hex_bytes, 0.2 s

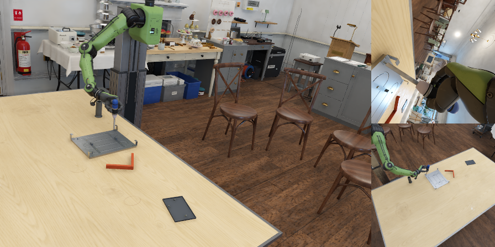R -294 748 1739, 36 26 -90, 93 -6 36, 25, tips 15 27 124, 23 67 125, 6 67 124, -10 43 56. Base. Camera 1657, 6 40 91, 99 -15 0

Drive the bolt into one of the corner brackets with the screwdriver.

7E880B7FB7ED7FF801E47811800800800800800800800800800800800800800800
